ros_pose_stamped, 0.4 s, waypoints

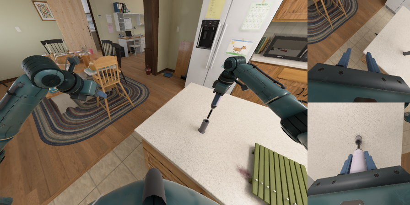R 569 -350 277, 0 0 -100, -70 71 0, 34. L 491 246 373, 64 -11 -76, -17 -98 0, 45. Base. Head 0 39. Camera 115 0 634, 78 0 -63, 0 -100 0
right_pose: {position: {x: 0.5694, y: -0.3504, z: 0.2765}, orientation: {x: -0.378, y: 0.926, z: 0.000, w: 0.001}}
right_gripper: {position: 0.0337}
left_pose: {position: {x: 0.4910, y: 0.2464, z: 0.3735}, orientation: {x: 0.936, y: -0.083, z: 0.342, w: 0.028}}
left_gripper: {position: 0.0450}
base: {forward: 0.0000, left: 0.0000, turn_left: 0.000}
head: {pan: 0.001, tilt: 0.679}

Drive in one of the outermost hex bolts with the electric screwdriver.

right_pose: {position: {x: 0.5693, y: -0.3504, z: 0.2823}, orientation: {x: -0.378, y: 0.926, z: 0.000, w: 0.000}}
right_gripper: {position: 0.0003}
left_pose: {position: {x: 0.4908, y: 0.2464, z: 0.3736}, orientation: {x: 0.936, y: -0.083, z: 0.342, w: 0.028}}
head: {pan: -0.001, tilt: 0.679}
